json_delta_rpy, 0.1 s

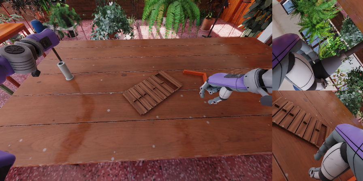R 483 -197 133, 0 0 -100, 71 71 0, 9, tips 15 30 124, 15 64 125, 7 44 74, -10 40 66. L 579 537 261, 57 82 1, -82 57 1, 30, tips 16 -26 124, 21 -71 125, 4 -71 124, -12 -71 122. Base. Head 13 50. Camera 182 17 471, 63 14 -77, 22 -97 0

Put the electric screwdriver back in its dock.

{"left": {"grip": 0.16}}
